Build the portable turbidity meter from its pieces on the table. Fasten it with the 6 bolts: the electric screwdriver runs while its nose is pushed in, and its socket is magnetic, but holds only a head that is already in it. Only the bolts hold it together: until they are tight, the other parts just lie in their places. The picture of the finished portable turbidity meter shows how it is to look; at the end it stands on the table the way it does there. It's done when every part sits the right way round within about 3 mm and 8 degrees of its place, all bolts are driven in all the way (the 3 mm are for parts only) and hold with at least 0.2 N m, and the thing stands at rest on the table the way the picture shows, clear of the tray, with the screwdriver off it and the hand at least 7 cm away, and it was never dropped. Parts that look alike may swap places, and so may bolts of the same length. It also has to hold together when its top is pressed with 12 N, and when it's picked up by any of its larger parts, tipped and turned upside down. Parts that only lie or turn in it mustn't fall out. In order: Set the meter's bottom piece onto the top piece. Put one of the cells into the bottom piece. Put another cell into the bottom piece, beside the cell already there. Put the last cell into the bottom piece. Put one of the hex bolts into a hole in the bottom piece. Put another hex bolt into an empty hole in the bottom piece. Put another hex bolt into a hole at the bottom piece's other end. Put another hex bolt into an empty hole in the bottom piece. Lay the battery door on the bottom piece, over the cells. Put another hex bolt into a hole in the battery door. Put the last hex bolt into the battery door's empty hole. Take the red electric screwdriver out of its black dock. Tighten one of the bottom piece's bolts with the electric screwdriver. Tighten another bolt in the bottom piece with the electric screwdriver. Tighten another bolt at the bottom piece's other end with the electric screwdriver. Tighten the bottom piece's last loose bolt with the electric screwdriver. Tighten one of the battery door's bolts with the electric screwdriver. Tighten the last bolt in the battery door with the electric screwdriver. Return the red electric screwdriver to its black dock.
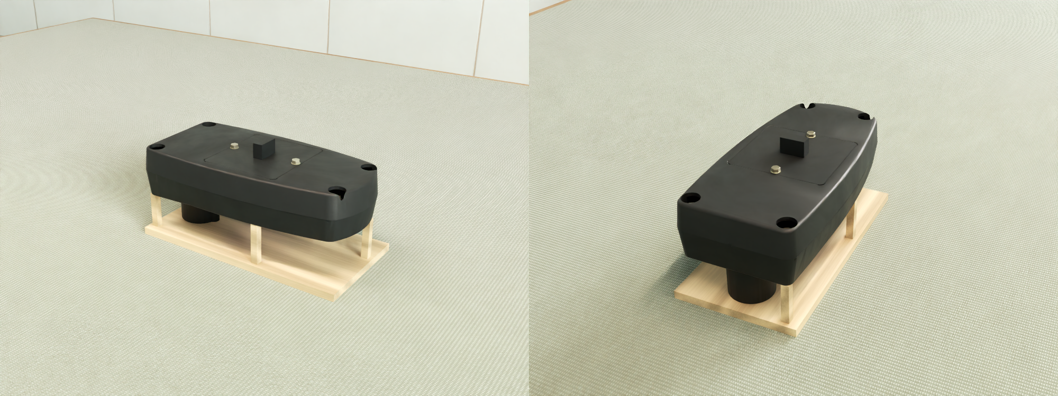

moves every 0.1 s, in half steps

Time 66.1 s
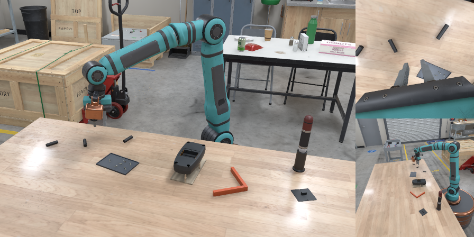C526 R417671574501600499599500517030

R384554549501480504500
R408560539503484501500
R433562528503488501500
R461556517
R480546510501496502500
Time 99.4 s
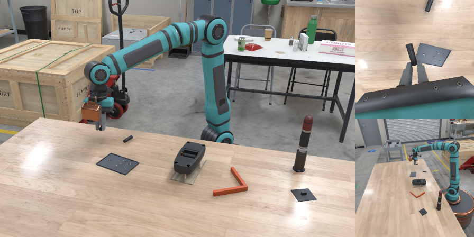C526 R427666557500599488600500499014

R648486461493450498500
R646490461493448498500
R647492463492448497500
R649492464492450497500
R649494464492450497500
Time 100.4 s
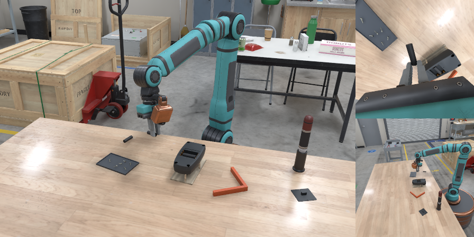C526 R484665542513598484578500563014

R645504466495450493500
R644506467495448493500
R637512467495450493500
R632516469495452493500
R614520474497458493500
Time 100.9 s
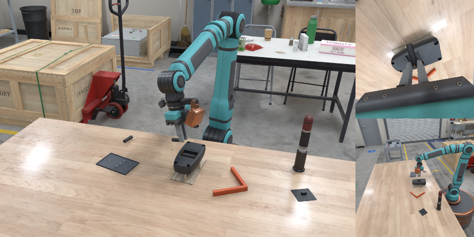C526 R511667536521597487552500585014

R595522479497464493500
R565526486498474494500
R540530491
R518526497
hold
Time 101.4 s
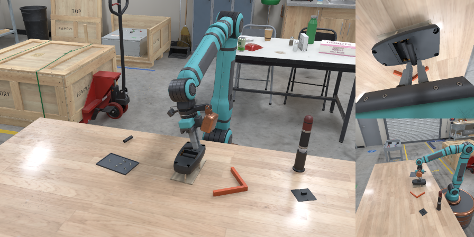C526 R522673534526596489540500592014

hold
hold
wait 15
R500506500500498500500
R500514500
R500520500
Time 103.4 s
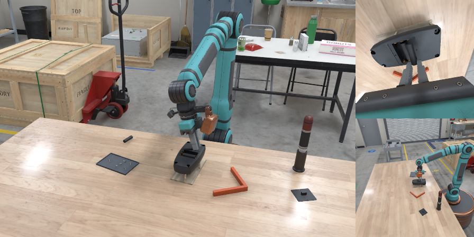C526 R521674534526596489539499592014

R500520500
R501516502
R501514502
R501510502
hold
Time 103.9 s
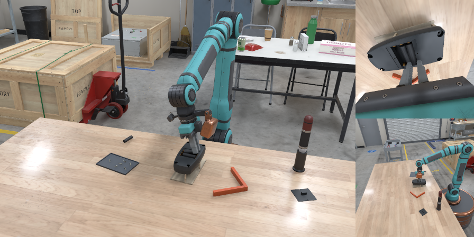C526 R521678534526596490539499592014

R501502502
R501500502
R501500502
hold
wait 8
R501500502500500500514
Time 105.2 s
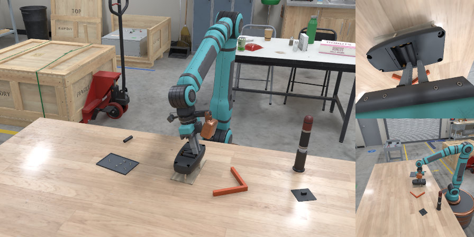C526 R521678534526596490539499592015

R501500502500500500504
hold
R499498498
R499496496500498500482
hold
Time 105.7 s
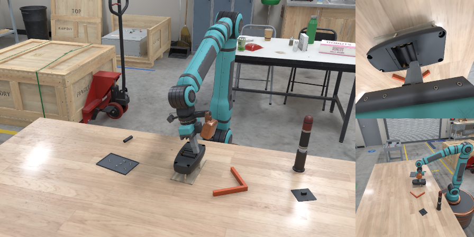C526 R521678533526596490539499592000

hold
R500500500
R501502502
R501504502
R501506502
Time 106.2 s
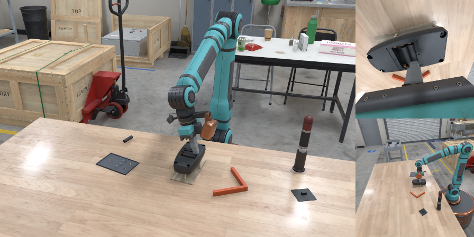C526 R521679533526596490538499592000

R501506502
R501506502
hold
hold
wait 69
R501494502
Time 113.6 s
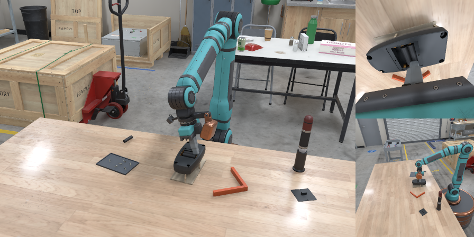C526 R521679533526596490538499592000

R501474502500502500500
R493454505500506500500
R482446513501514502500
R468450523501524504500
R452462531502534506500
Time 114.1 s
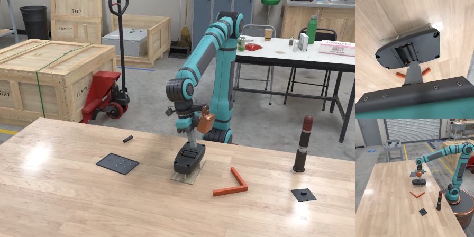C526 R518672535524596488546499589000

R440470538502540506500
R429476544505546507500
R424480548505548507530
R423484551505550507500
R422488553505550507500
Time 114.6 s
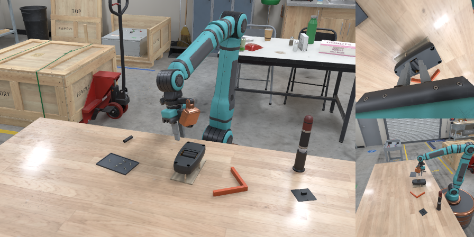C526 R504668543516597485571499570030

R420492554507550506500
R420494554507550508500
R420496554508552505500
R418498555508552505500
R419500557508552505500
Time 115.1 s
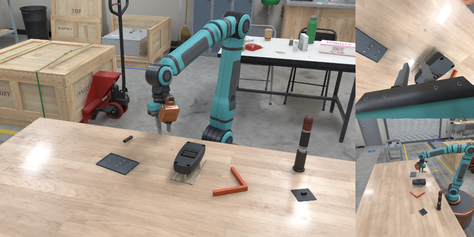C526 R488667553508599485591499542030

R419502557508550505500
R420502559508550505500
R421504558508550503500
R421506558510550503500
R421508558509550501500
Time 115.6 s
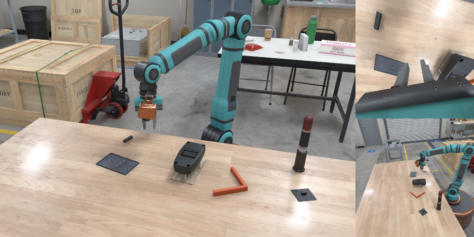C526 R472668564502599489600499509030

R421512558509552501500
R421516556509552501500
R423518555509552501500
R423522555509550501500
R425526556508550499500
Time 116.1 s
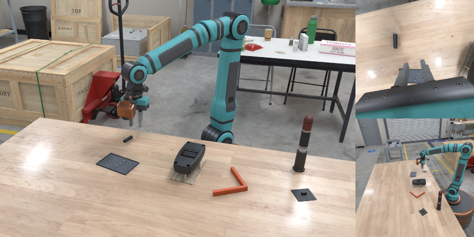C526 R457671575499600494597499475030

R429532555510550498500
R434540551508546499500
R442548544508542499500
R453554535506534500500
R468556527504524499500
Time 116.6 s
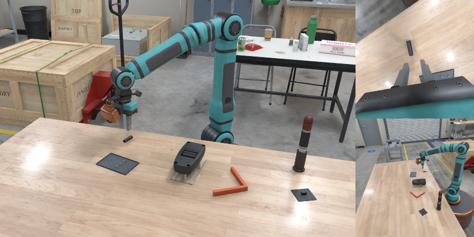C526 R444680583500600499585500448030

R482550515502514499500
R492536507
R497522503
hold
hold
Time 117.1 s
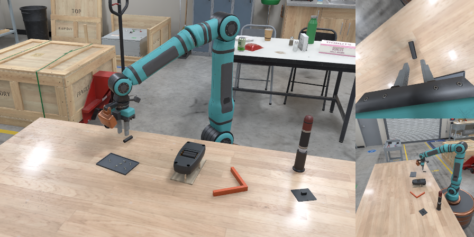C526 R443687585500600500583500444030

hold
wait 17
R503500501
R503512501501502502500
R504528500
R504538499
